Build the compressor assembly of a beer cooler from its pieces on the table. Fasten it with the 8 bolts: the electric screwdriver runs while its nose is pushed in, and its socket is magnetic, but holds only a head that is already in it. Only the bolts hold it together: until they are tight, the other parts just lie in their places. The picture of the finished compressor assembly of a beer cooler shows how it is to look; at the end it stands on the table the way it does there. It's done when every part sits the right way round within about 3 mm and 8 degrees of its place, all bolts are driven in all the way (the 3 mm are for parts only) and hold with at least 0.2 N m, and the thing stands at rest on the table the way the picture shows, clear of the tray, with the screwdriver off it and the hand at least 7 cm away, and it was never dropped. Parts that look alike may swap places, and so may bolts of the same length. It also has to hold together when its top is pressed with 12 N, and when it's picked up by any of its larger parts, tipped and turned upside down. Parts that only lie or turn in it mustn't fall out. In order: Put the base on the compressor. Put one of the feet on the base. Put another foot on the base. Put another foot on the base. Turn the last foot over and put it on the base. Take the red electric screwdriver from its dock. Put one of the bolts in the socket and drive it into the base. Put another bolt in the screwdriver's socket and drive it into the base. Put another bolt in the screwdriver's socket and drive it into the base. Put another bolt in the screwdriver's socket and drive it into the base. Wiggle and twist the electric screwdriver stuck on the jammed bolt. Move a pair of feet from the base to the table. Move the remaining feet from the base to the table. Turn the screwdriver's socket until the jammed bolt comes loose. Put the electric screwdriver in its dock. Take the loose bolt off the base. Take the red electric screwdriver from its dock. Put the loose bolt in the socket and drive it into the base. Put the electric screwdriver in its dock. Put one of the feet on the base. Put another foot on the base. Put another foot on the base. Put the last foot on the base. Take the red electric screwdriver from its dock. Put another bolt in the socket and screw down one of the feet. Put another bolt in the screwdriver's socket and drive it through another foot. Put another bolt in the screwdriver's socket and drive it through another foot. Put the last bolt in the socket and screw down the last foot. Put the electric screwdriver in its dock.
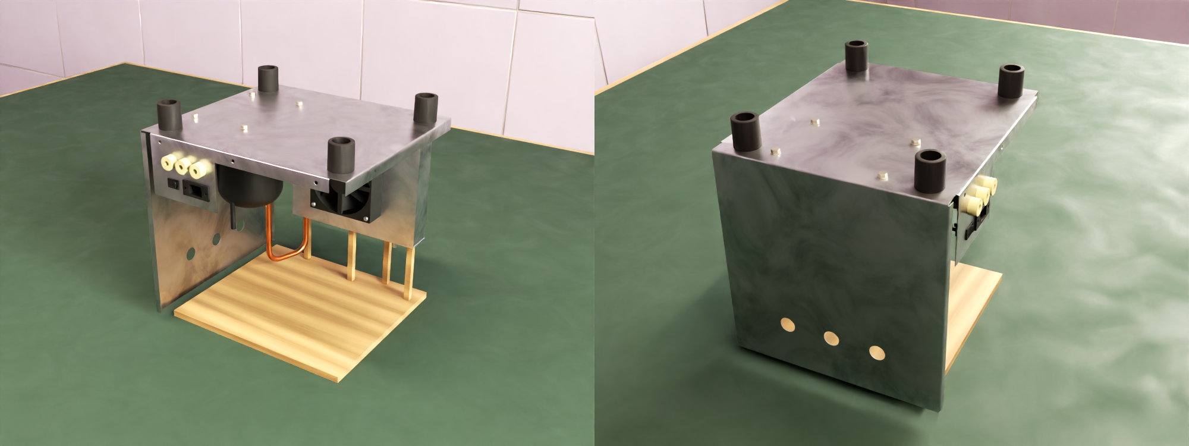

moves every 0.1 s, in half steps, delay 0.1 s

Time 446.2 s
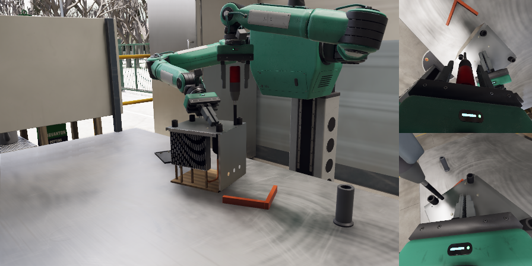C514 R512564527537553424410499456005e456524654 L528536531499600492400499507058e603497482

hold
hold
hold
hold
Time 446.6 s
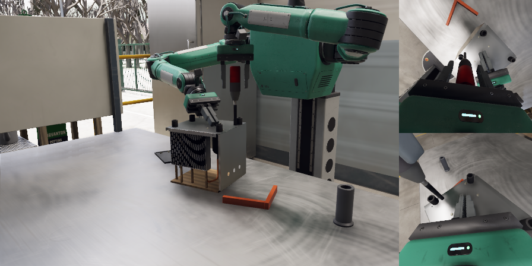C514 R512564527537553424410499456005e456524654 L528536531499600492400499507058e603497482

hold
hold
hold
hold
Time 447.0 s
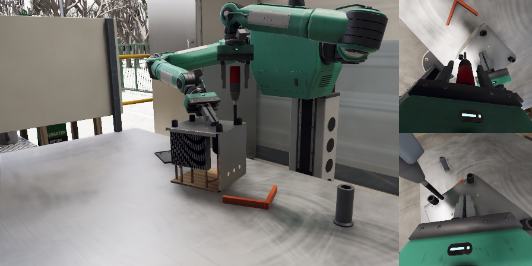C514 R512564527537553424410499456005e456524654 L528536531499600492400499507058e603497482

hold
hold
hold
hold
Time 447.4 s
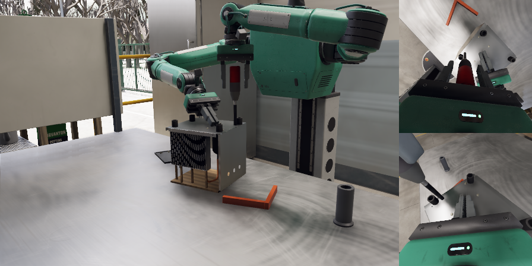C514 R512564527537553424410499456005e456524654 L528536531499600492400499507058e603497482

hold
hold
hold
hold
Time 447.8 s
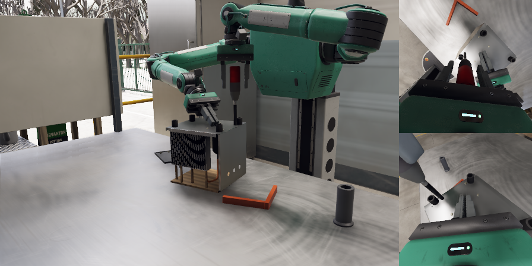C514 R512564527537553424410499456005e456524654 L528536531499600492400499507058e603497482

hold
hold
hold
hold
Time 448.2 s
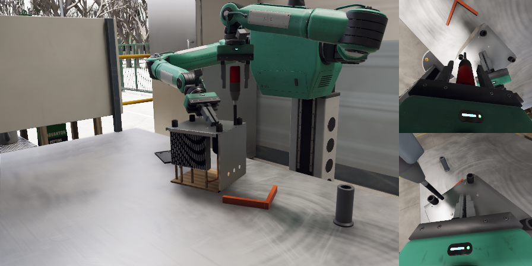C514 R512564527537553424410499456005e456524654 L528536531499600492400499507058e603497482

hold
hold
hold
hold
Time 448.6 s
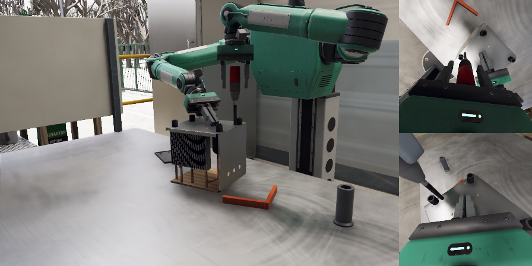C514 R512564527537553424410499456005e456524654 L528536531499600492400499507058e603497482

hold
hold
hold
hold
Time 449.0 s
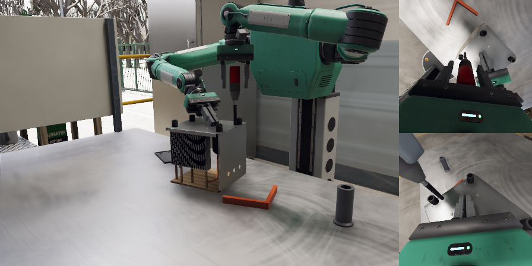C514 R512564527537553424410499456005e456524654 L528536531499600492400499507058e603497482

hold
hold
hold
hold
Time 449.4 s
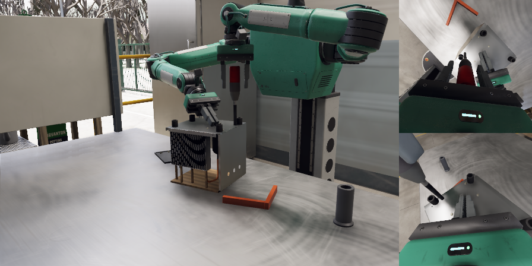C514 R512564527537553424410499456005e456524654 L528536531499600492400499507058e603497482

hold
hold
hold
hold
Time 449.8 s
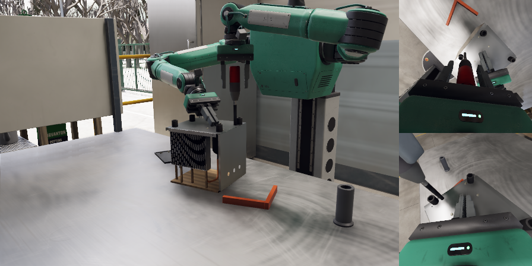C514 R512564527537553424410499456005e456524654 L528536531499600492400499507058e603497482

hold
hold
L500502497
L500506497
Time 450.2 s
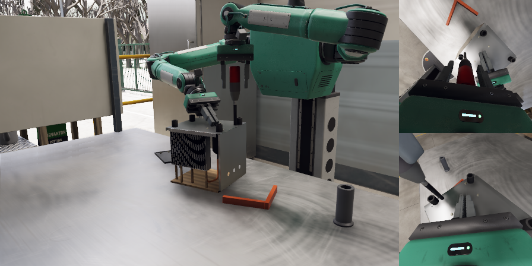C514 R512564527537553424410499456005e456524654 L528536531499600492400499507058e603497482

L501510499501500499500
L500514500
L499514501504502499500
L500512503504508499500
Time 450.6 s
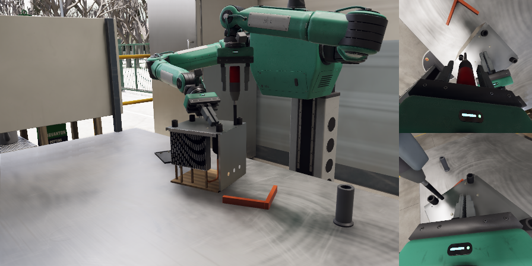C514 R512564527537553424410499456005e456524654 L528539531500600493400500508058e603499481

L501508501501516499500
L501506499500526497500
L500502500500534497500
L500500500500536497500e500496500
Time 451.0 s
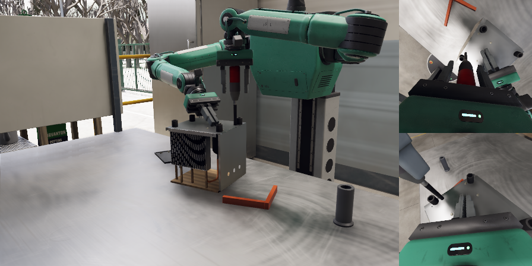C514 R512564527537553424410499456005e456524654 L528540532500600494403502525058e602500481

L501500499500536497500
L500500497500536497500
L500500497500536497500
L499500499500536500500
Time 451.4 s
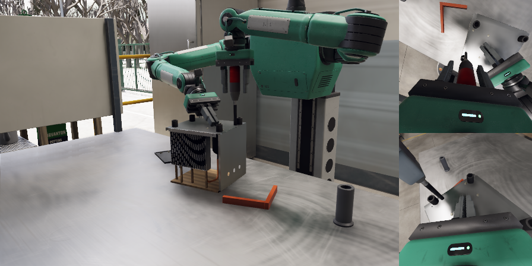C514 R512564527537553424410499456005e456524654 L528540531501600494414503550058e602499481

L499502499500536500500
L501502499500536497500
L501502499500534497500
L499500499500534497500
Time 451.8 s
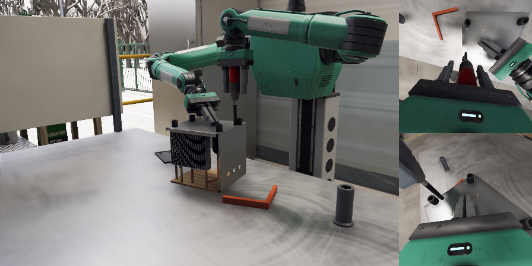C514 R512564527537553424410499456005e456524654 L528540532500600494430504572058e602500481

L499500499500536497500
L501500499500536497500
L501500499500536497500
L501500499500536497500
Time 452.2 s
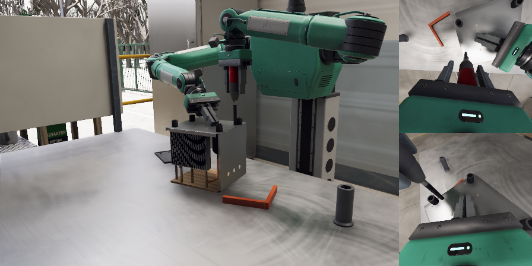C514 R512564527537553424410499456005e456524654 L528540531500600494452505588058e602501481

L499500499500534497500
L499500499500534497500e500496500
L500500500499536499500
L501500499500536500500
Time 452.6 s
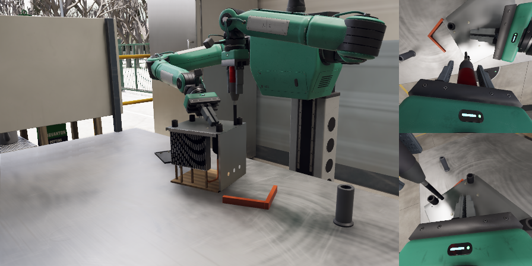C514 R512564527537553424410499456005e456525654 L528540532500600494477506597058e602501482

L500500497501536499500
L500500497500536497500e500496500
L500500500500534497500e501478501
L500500500500534497500e504474502
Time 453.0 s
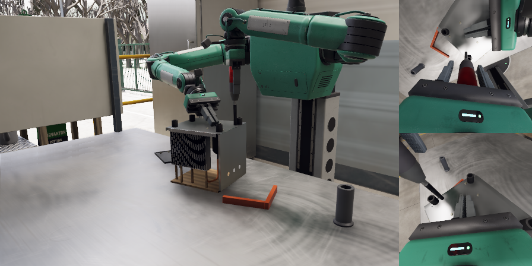C514 R512564527537553424410499456005e456525654 L528540532500600494504506600058e602499481

L500500497500532497500
L500500497499526499500
L500500497500516500500
hold
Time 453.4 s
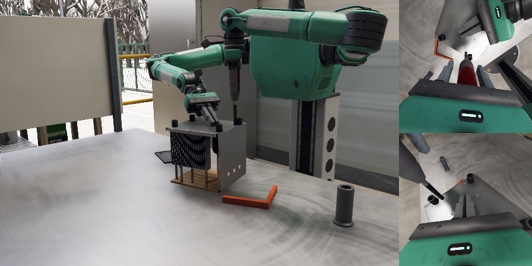C514 R512564527537553424410499456005e456525654 L528540531500600494523506597058e603498482

hold
hold
hold
hold
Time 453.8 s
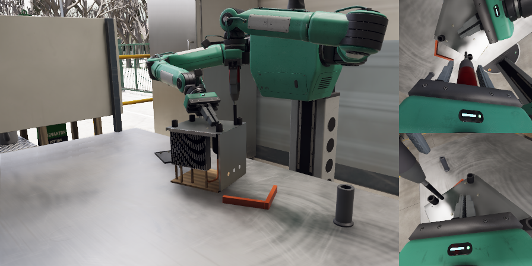C514 R512564527537553424410499456005e456525654 L528540531500600494524506597058e603498482

hold
hold
hold
hold
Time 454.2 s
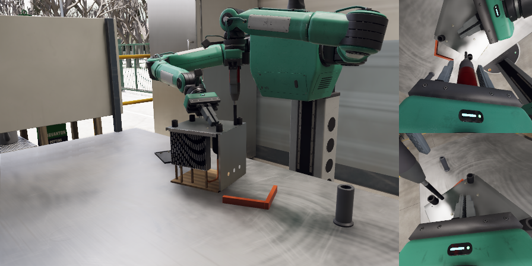C514 R512564527537553424410499456005e456525654 L528540531500600494524506597058e603498482

hold
hold
hold
hold
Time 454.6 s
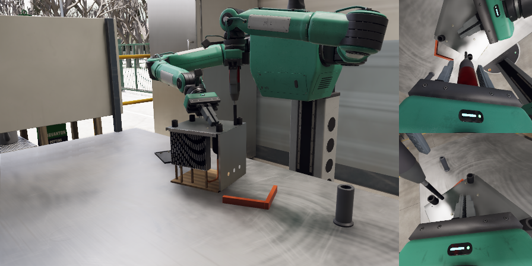C514 R512564527537553424410499456005e456525654 L528540531500600494523506597058e603498482

L499500501
L499498501501500499460
L499498501501500499460
L500498500500500500460
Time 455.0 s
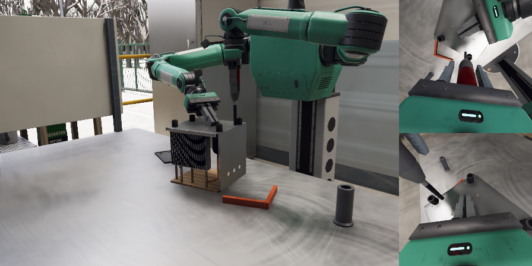C514 R512564527537553424410499456005e456525654 L528540532501600494523505597034e602498482

L500500500500500500490
L500500500500500500490
L500500500500500500490
L500498500
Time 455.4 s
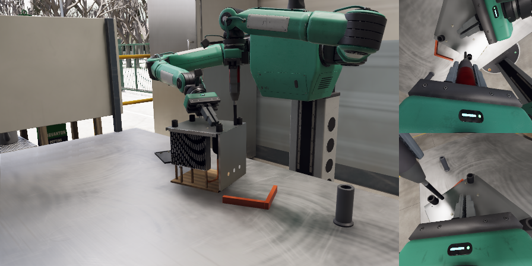C514 R512564527537553424410499456005e456525654 L528540532501600494523506597033e602498482

L500498500500500500490
L500498500500500500490
L500498500503500500490
hold
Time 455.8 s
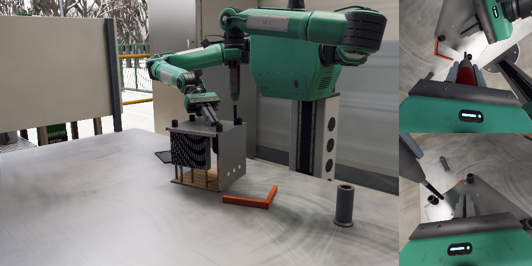C514 R512564527537553424410499456005e456525654 L528540532501600494523506597033e602498482

L500500500
hold
hold
hold
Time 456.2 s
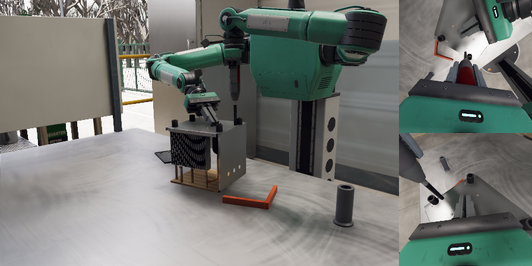C514 R512564527537553424410499456005e456525654 L528539532501600494523506597033e602497482

hold
hold
hold
hold
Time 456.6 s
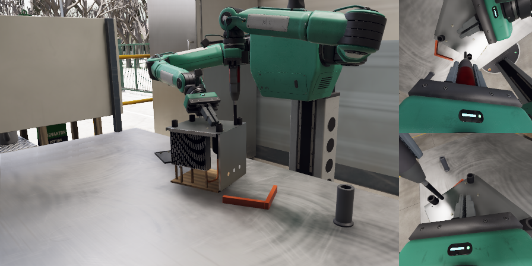C514 R512564527537553424410499456005e456525654 L528539532501600494523506597033e602497482

hold
L500502500503500500490
L500502500503500500490
L500502500503500500490
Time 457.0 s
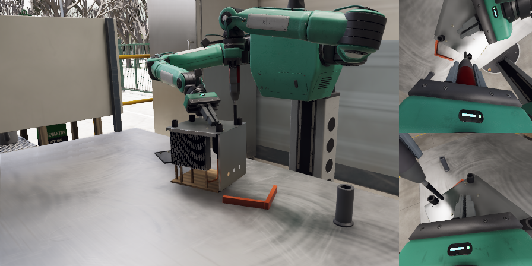C514 R512564527537553424410499456005e456525654 L528539532501600494523506597033e602497482

L500502500
L500502500503502500490
L500502500503500500490
L500502500503500500490
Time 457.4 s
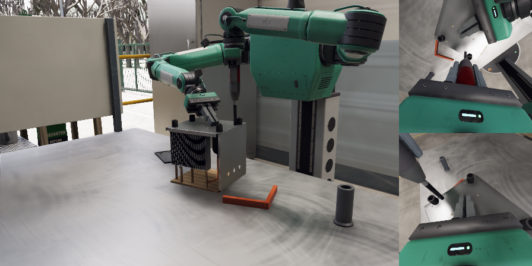C514 R512564527537553424410499456005e456525654 L528539532501600494524506597033e602497482

L500504500
L500502500
hold
L500504500
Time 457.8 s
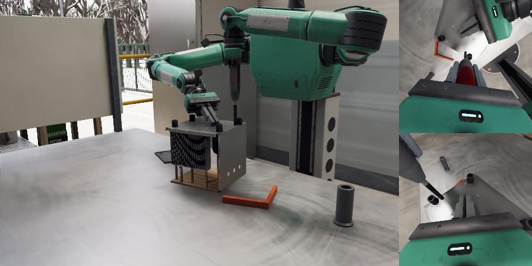C514 R512564527537553424410499456005e456525654 L528539532501600494524506597033e602497482

hold
hold
L500502500
L500502500
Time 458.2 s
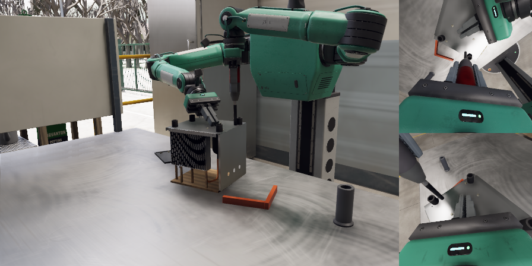C514 R512564527537553424410499456005e456525654 L528539532501600493524506597033e602497482

hold
hold
hold
hold
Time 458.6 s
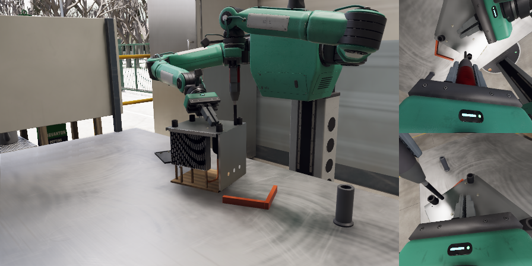C514 R512564527537553424410499456005e456525654 L528539532501600493524506597033e602497482

hold
hold
hold
L500504500500500500490
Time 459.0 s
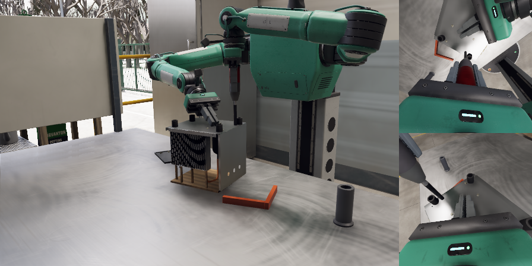C514 R512564527537553424410499456005e456525654 L528539532501600493524506597034e602497482

L499504499503500500490
L499504499503500500490
L500504500503500500490
hold
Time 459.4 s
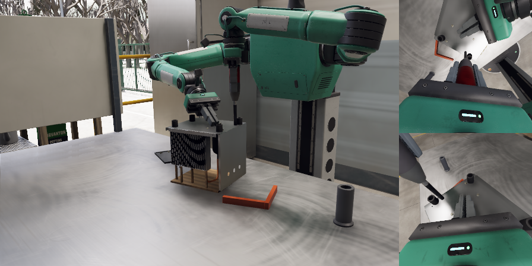C514 R512564527537553424410499456005e456525654 L528539532501600493524506597033e602497482

hold
L500504497
hold
hold
